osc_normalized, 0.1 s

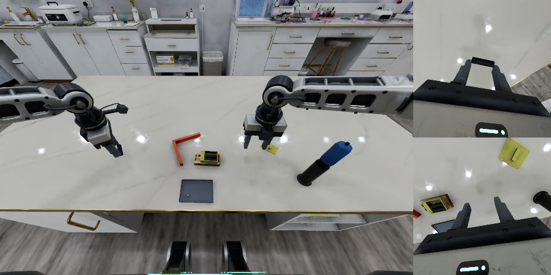R 426 -173 862, 1 0 -100, -7 -100 0, 53. L 424 329 848, 2 1 -100, -86 -50 -3, 48. Base. Head 0 48. Camera 119 0 1244, 67 0 -74, 0 -100 0

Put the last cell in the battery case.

[0.007, -0.144, 0.021, 0.000, 0.000, 0.000, 0.03, 0.004, -0.144, 0.004, 0.003, -0.007, 0.103, 0.31, 0.000, 0.000, 0.000, 0.000, 0.000]
